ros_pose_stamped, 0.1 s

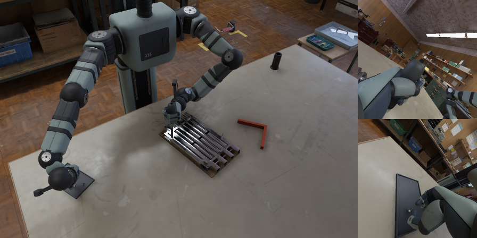R 422 -527 29, 0 0 -100, -95 33 0, 4, tips 14 27 90, 15 52 92, 5 36 62, -8 34 55. L 425 -149 173, 1 -100 9, -100 -2 -8, 0, tips 31 -55 85, 16 -28 62, 4 -27 61, -8 -24 56. Base. Camera 1101 -506 939, -59 38 -71, 54 84 1
right_pose: {position: {x: 0.4224, y: -0.5274, z: 0.0286}, orientation: {x: -0.580, y: 0.815, z: 0.002, w: 0.000}}
right_gripper: {position: 0.0042}
right_thumb: {thumb_x: 0.0141, thumb_y: 0.0273, thumb_z: 0.0902}
right_index: {index_x: 0.0148, index_y: 0.0518, index_z: 0.0916}
right_middle: {middle_x: 0.0053, middle_y: 0.0363, middle_z: 0.0623}
right_ring: {ring_x: -0.0085, ring_y: 0.0338, ring_z: 0.0555}
left_pose: {position: {x: 0.4247, y: -0.1495, z: 0.1730}, orientation: {x: 0.459, y: -0.492, z: 0.546, w: 0.499}}
left_gripper: {position: 0.0000}
left_thumb: {thumb_x: 0.0309, thumb_y: -0.0548, thumb_z: 0.0854}
left_index: {index_x: 0.0164, index_y: -0.0283, index_z: 0.0619}
left_middle: {middle_x: 0.0044, middle_y: -0.0272, middle_z: 0.0613}
left_ring: {ring_x: -0.0078, ring_y: -0.0241, ring_z: 0.0563}
base: {forward: 0.0000, left: 0.0000, turn_left: 0.000}

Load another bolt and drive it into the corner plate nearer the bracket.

right_pose: {position: {x: 0.4225, y: -0.5273, z: 0.0286}, orientation: {x: -0.580, y: 0.815, z: 0.002, w: 0.000}}
right_gripper: {position: 0.0043}
right_thumb: {thumb_x: 0.0141, thumb_y: 0.0271, thumb_z: 0.0902}
right_index: {index_x: 0.0144, index_y: 0.0519, index_z: 0.0916}
right_middle: {middle_x: 0.0052, middle_y: 0.0363, middle_z: 0.0617}
right_ring: {ring_x: -0.0085, ring_y: 0.0338, ring_z: 0.0556}
left_pose: {position: {x: 0.4257, y: -0.1491, z: 0.1743}, orientation: {x: 0.458, y: -0.492, z: 0.546, w: 0.501}}
left_thumb: {thumb_x: 0.0287, thumb_y: -0.0600, thumb_z: 0.0823}
left_index: {index_x: 0.0182, index_y: -0.0362, index_z: 0.0449}
left_middle: {middle_x: 0.0054, middle_y: -0.0372, middle_z: 0.0463}
left_ring: {ring_x: -0.0092, ring_y: -0.0353, ring_z: 0.0446}
base: {forward: 0.0000, left: 0.0001, turn_left: 0.000}
